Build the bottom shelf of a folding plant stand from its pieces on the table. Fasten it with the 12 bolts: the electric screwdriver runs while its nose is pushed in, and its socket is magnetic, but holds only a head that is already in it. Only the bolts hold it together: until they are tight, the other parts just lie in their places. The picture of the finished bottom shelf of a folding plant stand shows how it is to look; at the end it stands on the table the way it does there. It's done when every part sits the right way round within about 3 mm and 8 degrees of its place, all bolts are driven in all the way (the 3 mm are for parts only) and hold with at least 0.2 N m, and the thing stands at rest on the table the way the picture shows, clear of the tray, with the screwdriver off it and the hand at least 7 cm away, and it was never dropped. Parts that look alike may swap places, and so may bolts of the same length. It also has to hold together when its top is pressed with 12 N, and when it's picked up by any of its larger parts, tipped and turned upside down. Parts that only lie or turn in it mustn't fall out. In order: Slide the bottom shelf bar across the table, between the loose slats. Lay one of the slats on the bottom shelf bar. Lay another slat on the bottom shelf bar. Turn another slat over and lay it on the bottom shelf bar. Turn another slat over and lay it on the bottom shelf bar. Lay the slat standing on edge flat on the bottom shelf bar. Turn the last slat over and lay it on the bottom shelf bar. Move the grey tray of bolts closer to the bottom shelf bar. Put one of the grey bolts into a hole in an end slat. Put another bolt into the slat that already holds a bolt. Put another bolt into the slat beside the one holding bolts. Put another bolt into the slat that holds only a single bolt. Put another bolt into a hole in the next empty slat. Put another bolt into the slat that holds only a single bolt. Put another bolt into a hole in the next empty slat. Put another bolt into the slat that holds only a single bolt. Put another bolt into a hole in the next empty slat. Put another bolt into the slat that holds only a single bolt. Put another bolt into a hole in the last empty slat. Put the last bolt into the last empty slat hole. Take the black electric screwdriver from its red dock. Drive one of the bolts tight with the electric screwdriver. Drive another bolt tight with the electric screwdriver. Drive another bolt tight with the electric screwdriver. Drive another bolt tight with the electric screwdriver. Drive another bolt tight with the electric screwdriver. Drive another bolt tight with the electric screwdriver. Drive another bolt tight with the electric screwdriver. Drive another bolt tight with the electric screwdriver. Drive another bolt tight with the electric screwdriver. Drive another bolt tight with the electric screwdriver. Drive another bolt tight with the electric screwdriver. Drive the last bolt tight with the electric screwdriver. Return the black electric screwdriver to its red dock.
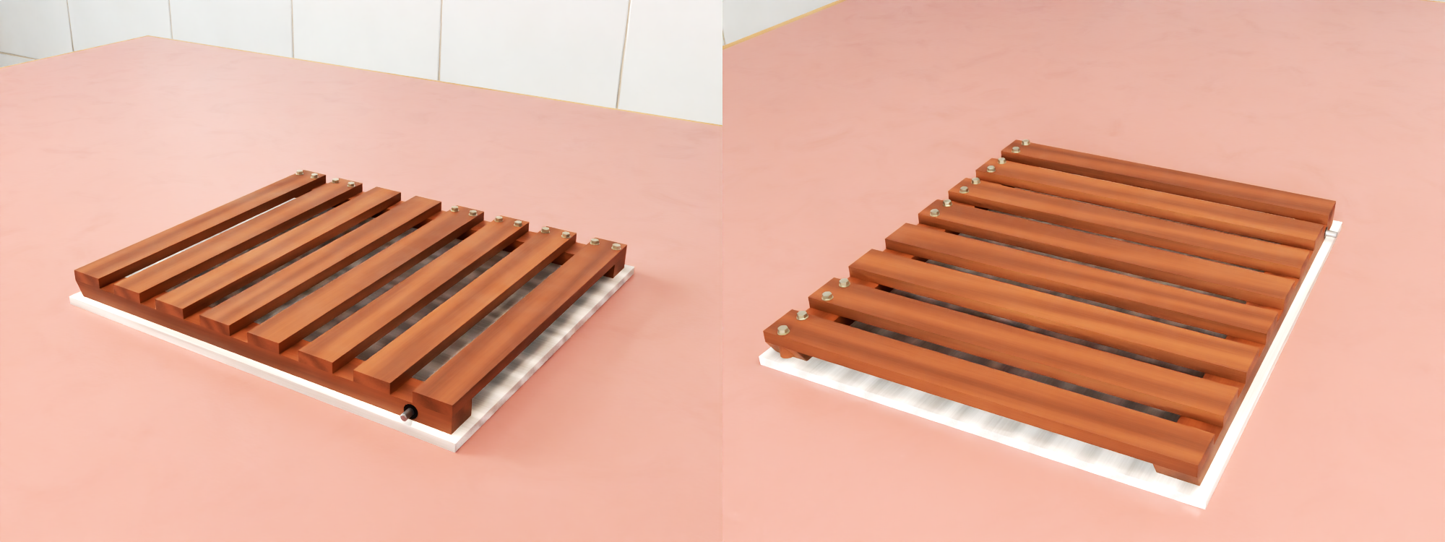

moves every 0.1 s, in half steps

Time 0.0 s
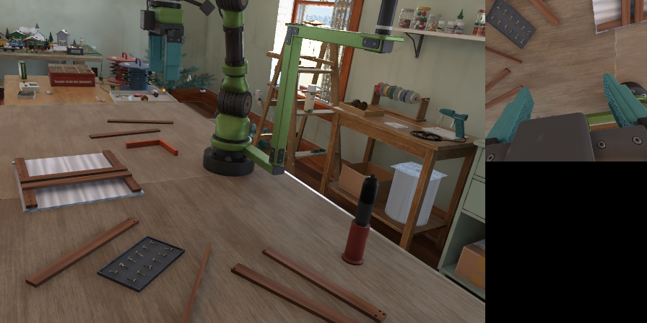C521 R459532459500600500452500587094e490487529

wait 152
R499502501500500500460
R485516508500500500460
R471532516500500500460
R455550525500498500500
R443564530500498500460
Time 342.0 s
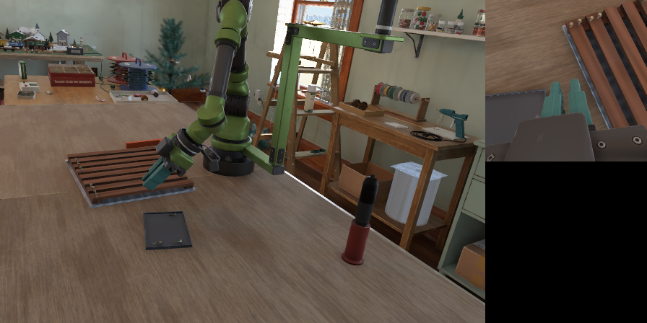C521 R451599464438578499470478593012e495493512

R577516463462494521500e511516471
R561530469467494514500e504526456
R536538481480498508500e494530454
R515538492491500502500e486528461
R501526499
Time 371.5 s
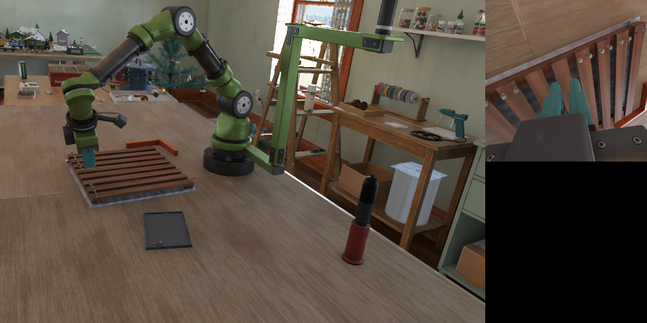C521 R409599487489591541456459580012e460505512

R560500426491500532500e549480480
R562498425489498532500
R562498425486498532500
R562498425483498532500
R563500427480498532500
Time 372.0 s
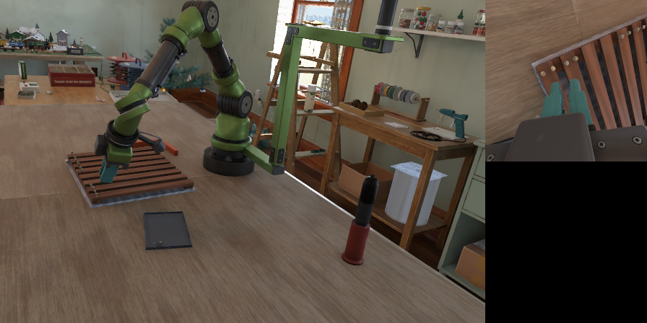C521 R426599467461587529468457584012e474501506

R564498425477496529500
R564498425476496527500
R566500427472496526500
R567502425471496524500
R569502427469494523500
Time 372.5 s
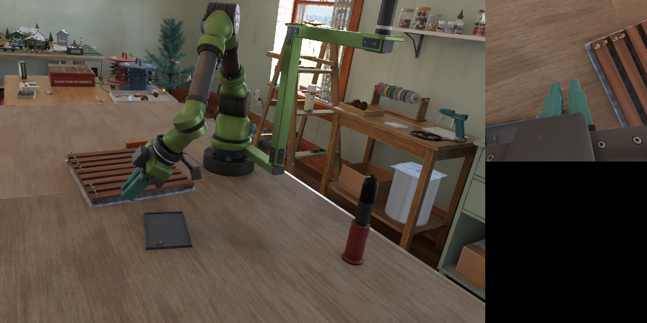C521 R445599447439579507474471592012e488501500

R567504428466494520500e535512479
R566506430465494518500e517516480
R561510434467492514500e504522475
R551522443471492510500e500528470
R536532459478496506500
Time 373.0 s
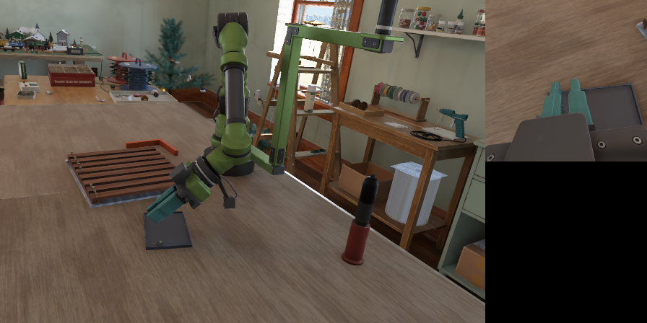C521 R462602429429567481470496595012e493507493

R518538481489498502500
R506532495e490520483
R500516500
hold
R500500500
hold
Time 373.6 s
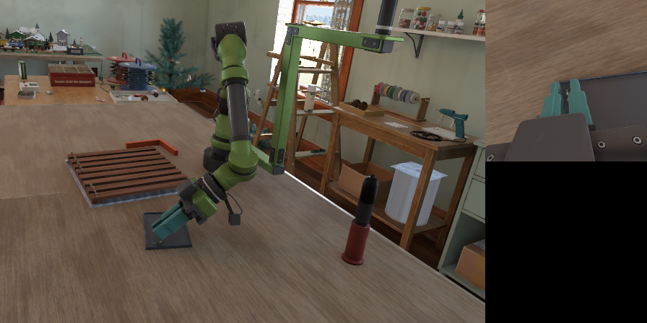C521 R464608426428565477469500595012e493511489

hold
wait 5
R500506500
R500512500
R500514500
R500514500
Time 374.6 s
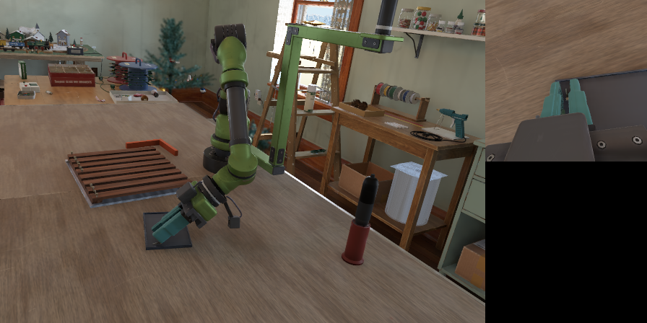C521 R464610427428566477469500595012e493513488

R499510501
R498504504
R498500507
R497500508
R497500506
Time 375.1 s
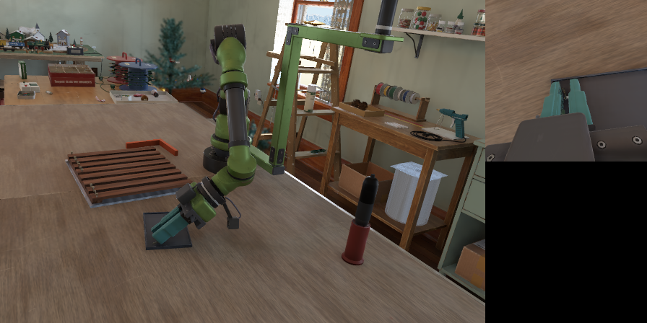C521 R464611428428566477469500595012e493513488

R498500504
R498494504
R500488503
R500484500500494500500
R500480497500486500500
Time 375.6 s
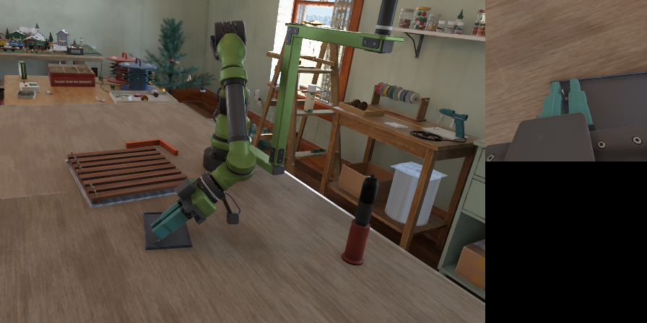C521 R464608428429566474466500594012e492511490

R502478496500482500500
R503480497500480500500
R503480497500480500500
R502480496500482500500
R500486497500488500500
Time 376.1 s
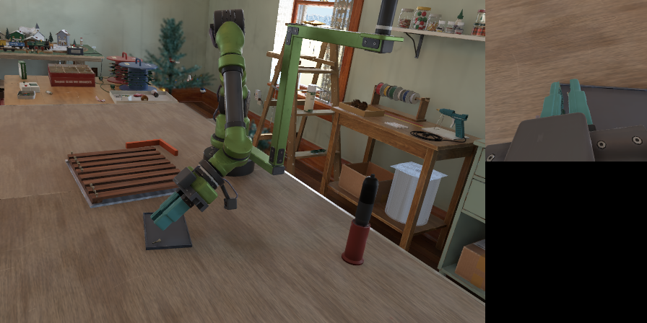C521 R464603427434565462450500587012e491505496

hold
hold
hold
Re521498500
hold
hold
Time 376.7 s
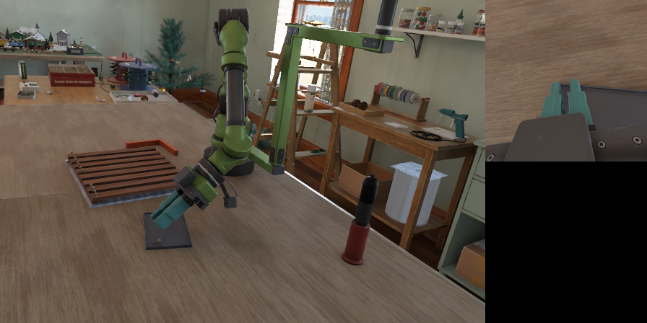C521 R464603427435565462449500586012e494504496

hold
hold
R500508500500496500500
R501518501500494500500
R501524501500494500500
R501526499500494500500
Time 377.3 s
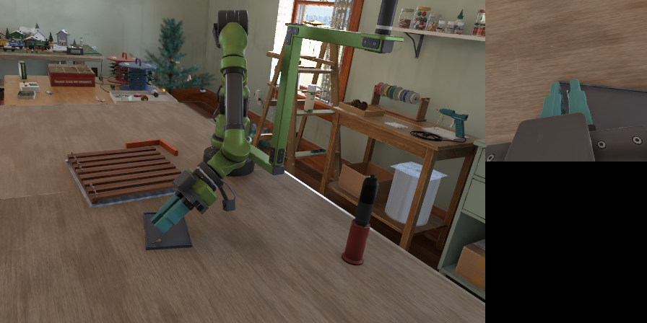C521 R464606428436565460447500585012e493505495

R500524497500494500500
R501522499500494500500
R500518500500494500500
R500514500500494500500
R500510500500496500500
